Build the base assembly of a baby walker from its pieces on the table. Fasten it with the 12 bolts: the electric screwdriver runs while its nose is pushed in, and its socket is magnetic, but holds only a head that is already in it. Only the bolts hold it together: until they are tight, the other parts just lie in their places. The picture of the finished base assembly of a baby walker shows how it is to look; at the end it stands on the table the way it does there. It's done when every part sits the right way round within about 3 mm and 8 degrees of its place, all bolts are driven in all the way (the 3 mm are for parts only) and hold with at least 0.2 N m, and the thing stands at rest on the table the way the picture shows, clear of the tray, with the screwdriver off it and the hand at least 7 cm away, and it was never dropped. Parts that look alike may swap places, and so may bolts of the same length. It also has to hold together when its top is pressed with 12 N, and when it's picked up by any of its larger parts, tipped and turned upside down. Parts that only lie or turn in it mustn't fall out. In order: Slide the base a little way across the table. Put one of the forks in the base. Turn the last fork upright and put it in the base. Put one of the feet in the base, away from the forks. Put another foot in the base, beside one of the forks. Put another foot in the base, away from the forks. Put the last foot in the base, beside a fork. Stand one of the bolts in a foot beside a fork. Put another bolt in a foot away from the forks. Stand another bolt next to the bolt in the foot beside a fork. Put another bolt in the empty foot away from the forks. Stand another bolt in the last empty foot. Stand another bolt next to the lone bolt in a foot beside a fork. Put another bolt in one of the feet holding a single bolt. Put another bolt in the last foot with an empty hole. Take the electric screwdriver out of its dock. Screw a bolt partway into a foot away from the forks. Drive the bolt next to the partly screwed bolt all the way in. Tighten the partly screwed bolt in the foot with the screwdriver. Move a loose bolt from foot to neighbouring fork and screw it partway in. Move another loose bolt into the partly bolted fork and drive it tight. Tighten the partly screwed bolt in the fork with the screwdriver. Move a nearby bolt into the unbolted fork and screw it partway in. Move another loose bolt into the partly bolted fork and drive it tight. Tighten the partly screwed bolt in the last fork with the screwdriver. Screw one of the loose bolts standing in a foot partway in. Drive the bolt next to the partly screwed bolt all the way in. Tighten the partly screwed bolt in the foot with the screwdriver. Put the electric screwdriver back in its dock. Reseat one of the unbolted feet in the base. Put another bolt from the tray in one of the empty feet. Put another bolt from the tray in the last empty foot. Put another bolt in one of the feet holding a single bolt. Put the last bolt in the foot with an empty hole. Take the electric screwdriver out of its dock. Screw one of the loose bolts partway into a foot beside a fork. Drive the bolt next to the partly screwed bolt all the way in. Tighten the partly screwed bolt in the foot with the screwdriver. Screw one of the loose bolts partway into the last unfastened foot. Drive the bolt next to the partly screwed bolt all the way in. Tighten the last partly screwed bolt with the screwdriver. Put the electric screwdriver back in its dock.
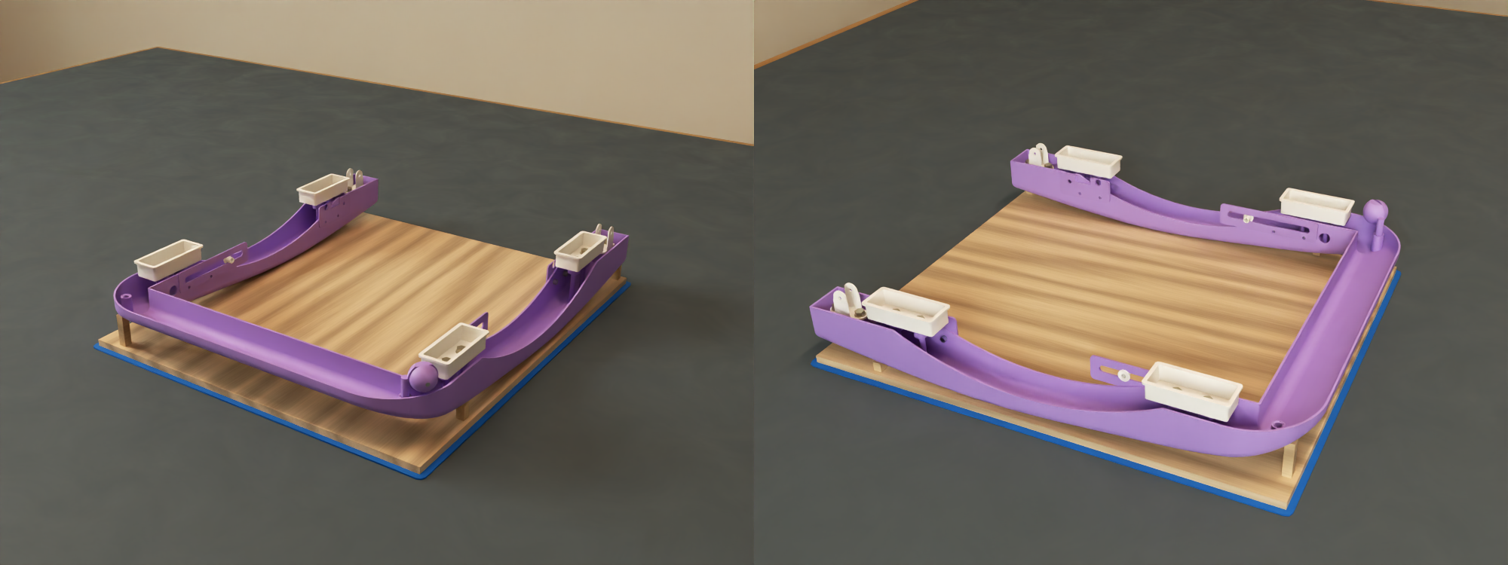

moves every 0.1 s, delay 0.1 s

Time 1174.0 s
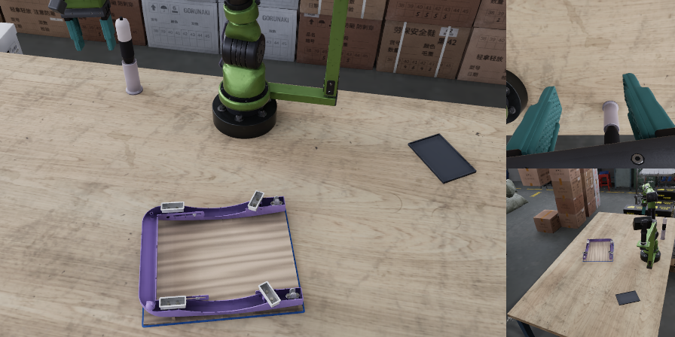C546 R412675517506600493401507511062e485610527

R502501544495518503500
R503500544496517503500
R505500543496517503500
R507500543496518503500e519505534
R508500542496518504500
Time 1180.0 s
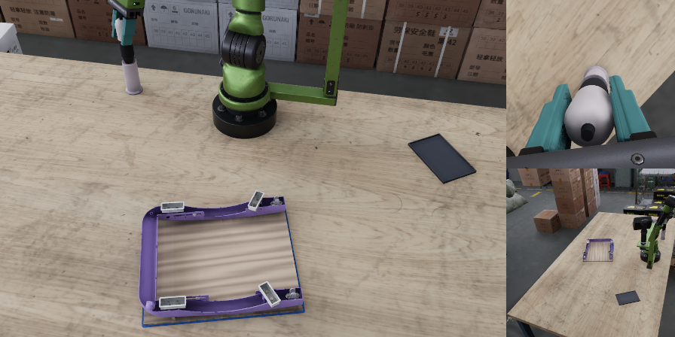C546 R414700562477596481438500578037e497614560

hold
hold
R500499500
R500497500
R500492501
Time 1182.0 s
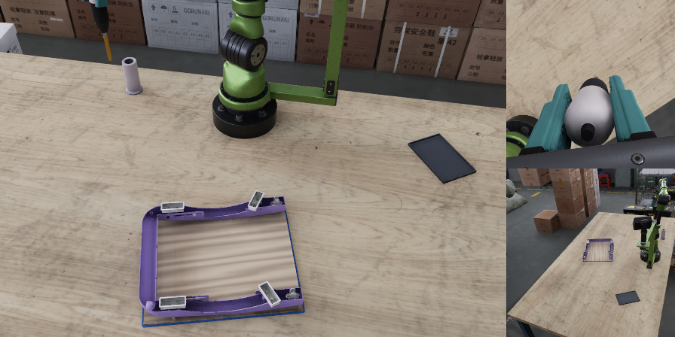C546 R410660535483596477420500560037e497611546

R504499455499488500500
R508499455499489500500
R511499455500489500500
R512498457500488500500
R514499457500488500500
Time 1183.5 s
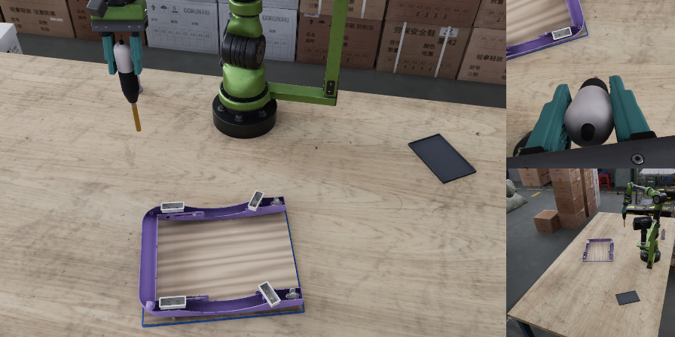C546 R440660469500596471400500498037e494610541

R538500475500488499500
R540499477500489500500
R541499480500489500500
R542500482500488500500
R544503484500488500500
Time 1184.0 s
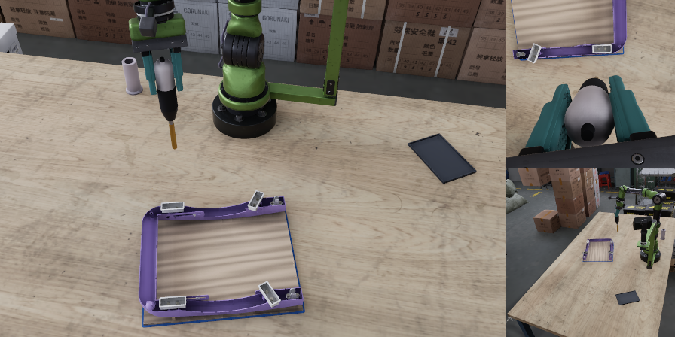C546 R462660456507596473403500476037e494610540

R545507487500489500500
R545514490500489499500
R544521492500488499500
R544527495500488500500
R543530499500489500500
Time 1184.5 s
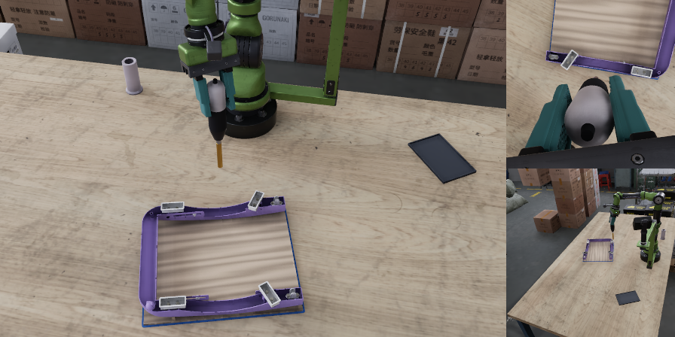C546 R486668450513596475410501456037e494610540

R539530501500491500500
R531528502500492500500
R519523502500495500500
R510516501500497499500
R504509501
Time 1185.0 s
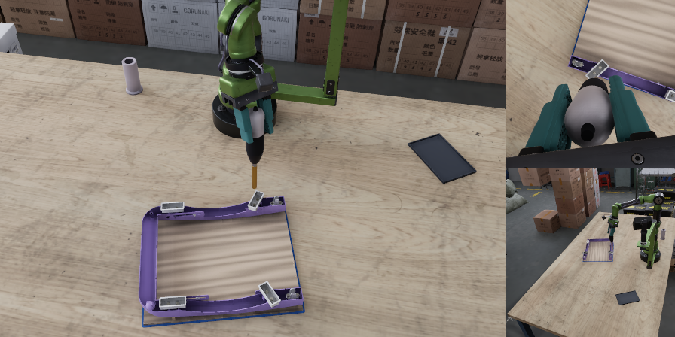C546 R502683450516596477418500443037e495610539

R501503501500500500500
R499500500
hold
hold
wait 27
R501501499
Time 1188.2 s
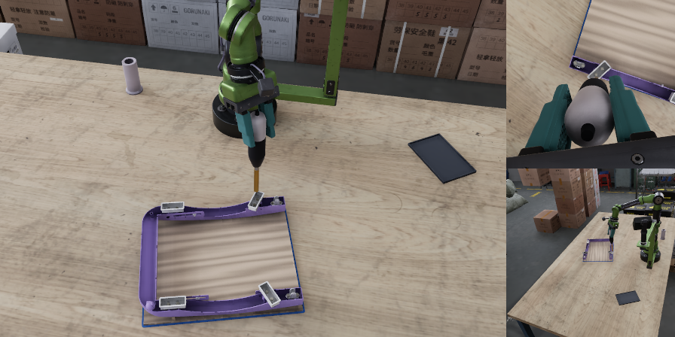C546 R503685450517596477418501443037e495610538

R501504498
R502507498
R502509499499500500500
R501508499
R500505500
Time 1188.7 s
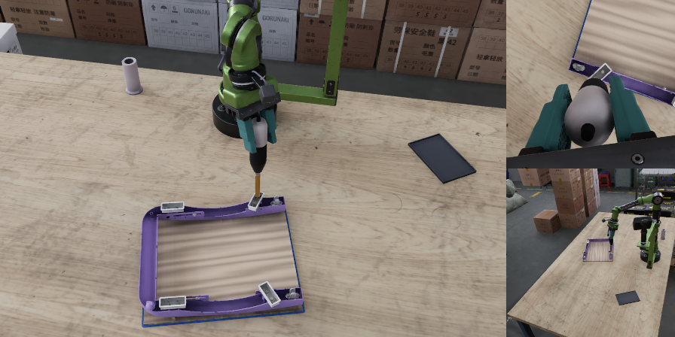C546 R504689449517596476418500443037e495610537

hold
hold
hold
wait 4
R500499499
R500500499
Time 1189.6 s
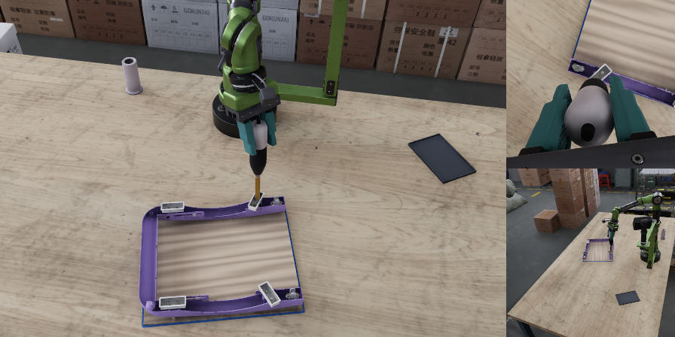C546 R503690449517596476418500443037e495610537

hold
R500500500
R500500500
R500500500
R500500500
R500500500
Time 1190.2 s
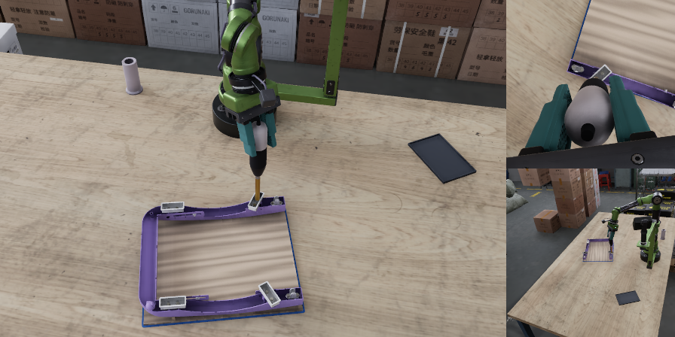C546 R503690449517596476418500443037e495610536

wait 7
R500500501
hold
R500500502
R500500502
R500500501
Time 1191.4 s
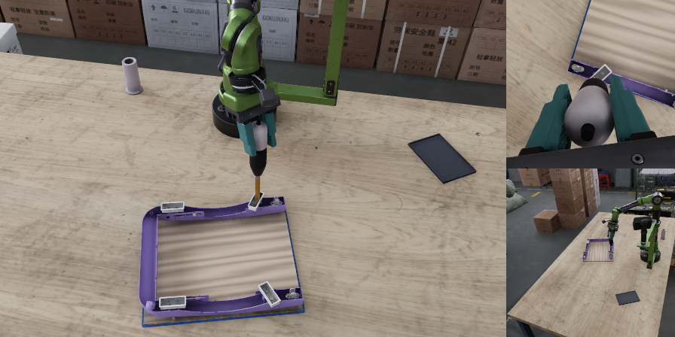C546 R503690449517596476418500443037e495610537

R500500500
R500500499
hold
R500500499500495500500
R501500500500489500500
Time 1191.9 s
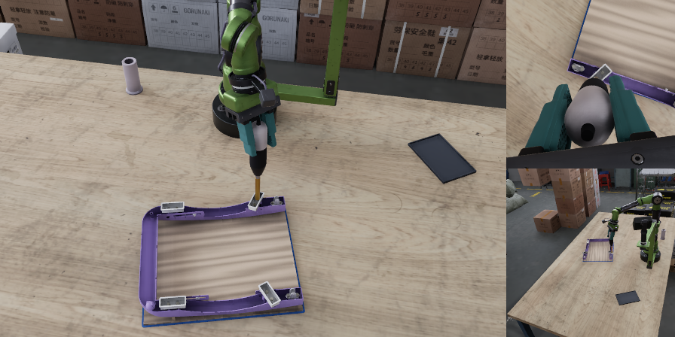C546 R503690449517596476418500442037e495610536

R501500500500486500500
R501500501500485500500
R501500501500485500500
R501500501500485500500
R501500501500485500500
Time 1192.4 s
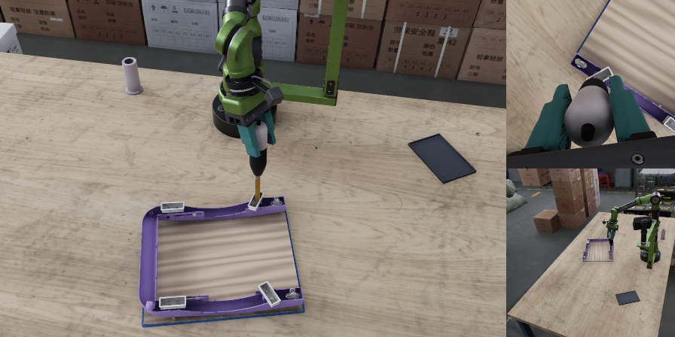C546 R504690449522596482436500423037e494610534

R500500501500485500500
R500500501500485500500
R500500501500486500500
R500500501500491500500
R500501501
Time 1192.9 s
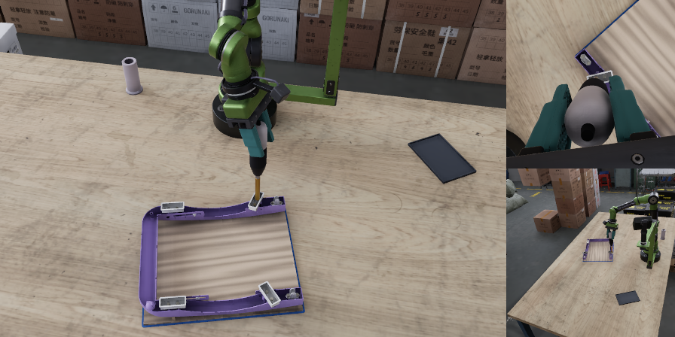C546 R504690450527596488459500409037e494610530

hold
hold
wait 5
R501501499500504500500
R501501497500510500500
R501501498500512500500
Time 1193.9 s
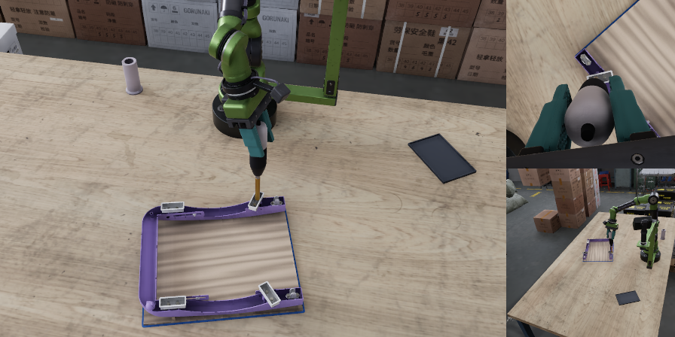C546 R504691450526596487456500410037e494610530

R499500500499510500500
R498500501499508500500
R497500501500507500500
R499501501500509500500
R502499499500513500500
